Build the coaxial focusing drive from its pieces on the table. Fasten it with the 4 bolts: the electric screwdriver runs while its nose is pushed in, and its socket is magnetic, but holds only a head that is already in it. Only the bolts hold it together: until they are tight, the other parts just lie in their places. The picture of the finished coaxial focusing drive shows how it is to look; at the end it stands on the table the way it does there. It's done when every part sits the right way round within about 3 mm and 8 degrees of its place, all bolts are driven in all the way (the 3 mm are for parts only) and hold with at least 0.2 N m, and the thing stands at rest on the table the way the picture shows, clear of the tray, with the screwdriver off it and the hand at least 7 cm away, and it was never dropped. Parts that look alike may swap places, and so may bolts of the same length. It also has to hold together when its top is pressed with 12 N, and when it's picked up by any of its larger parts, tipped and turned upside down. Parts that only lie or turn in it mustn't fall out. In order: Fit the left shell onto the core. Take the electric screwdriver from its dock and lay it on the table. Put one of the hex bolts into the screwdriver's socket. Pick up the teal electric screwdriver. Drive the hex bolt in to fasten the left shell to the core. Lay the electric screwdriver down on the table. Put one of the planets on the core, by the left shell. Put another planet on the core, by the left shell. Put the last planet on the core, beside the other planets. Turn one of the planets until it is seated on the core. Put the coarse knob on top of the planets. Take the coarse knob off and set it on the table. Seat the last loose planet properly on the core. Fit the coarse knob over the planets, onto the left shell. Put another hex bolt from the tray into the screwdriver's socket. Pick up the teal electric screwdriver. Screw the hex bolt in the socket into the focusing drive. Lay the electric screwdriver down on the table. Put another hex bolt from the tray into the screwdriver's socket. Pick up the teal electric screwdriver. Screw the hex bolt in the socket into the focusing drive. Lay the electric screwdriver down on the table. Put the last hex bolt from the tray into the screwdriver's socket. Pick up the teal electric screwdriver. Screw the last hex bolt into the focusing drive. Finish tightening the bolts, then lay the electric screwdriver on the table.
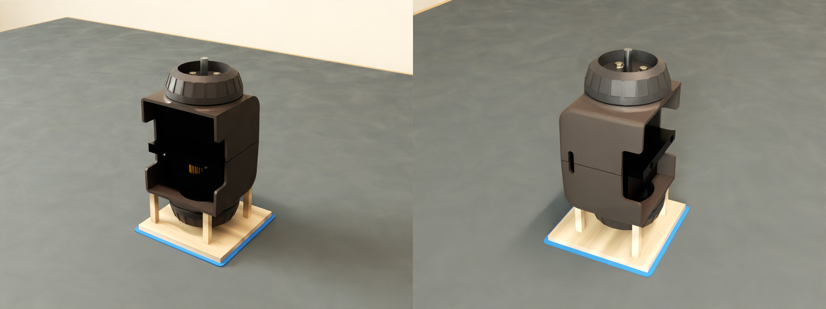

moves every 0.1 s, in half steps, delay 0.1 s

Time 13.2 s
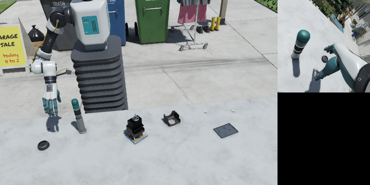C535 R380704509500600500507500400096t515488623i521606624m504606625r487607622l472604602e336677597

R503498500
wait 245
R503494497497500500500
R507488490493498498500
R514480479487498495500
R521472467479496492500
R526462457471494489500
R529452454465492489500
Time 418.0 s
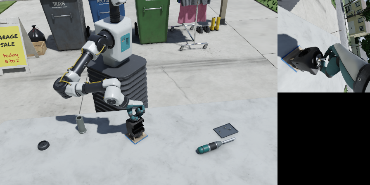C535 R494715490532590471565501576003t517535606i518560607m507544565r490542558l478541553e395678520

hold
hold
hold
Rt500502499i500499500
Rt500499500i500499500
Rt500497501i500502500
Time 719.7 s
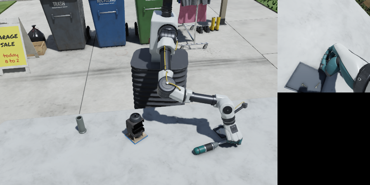C535 R617747476504593537535533412000t518541605i519554607m507545563r490543556l478542551e531682515

hold
hold
hold
hold
hold
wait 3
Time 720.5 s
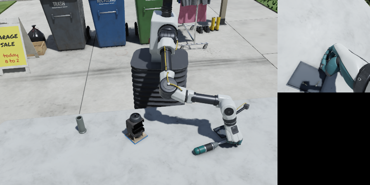C535 R617747476502592540534537414000t518541605i519554607m507545563r490543556l478542551e534684515

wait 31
Ri503488490
Rt500505498i501494496
Rt500499500i501500500
Rt500497500i500502500
Rt500495500i500504500
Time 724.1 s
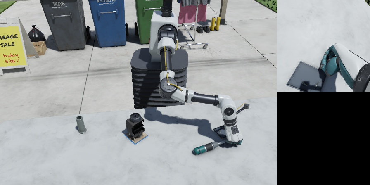C535 R617747476502592540534537414000t518541605i519554607m507545563r490543556l478542551e534684515

Ri499504500m500500501
Rt500497501i499503501m500499505r500500503l500499501
Rt499498501i499502501m500498507r500498506l501498505
Rt500498501m500498508r500498504l500498504
Rm500500505r500498505l501498504
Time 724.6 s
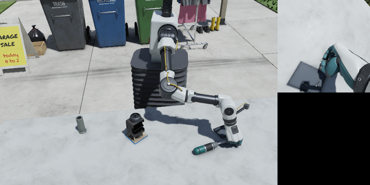C535 R617747476502592540534537414000t518536606i518559607m507544567r490542559l478541553e534684515

Rt500499500m500501503r500499505l501498503
R500492503m500500502
R500482503m500500502l500500502
R503472503
R503464503
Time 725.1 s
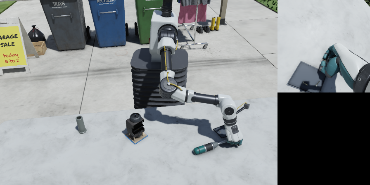C535 R617746476502592540534537414002t518534606i518559608m507543573r490540565l479538558e534683515

R503462494l500501501
R502462482
R501462469
R503460459
R503464462
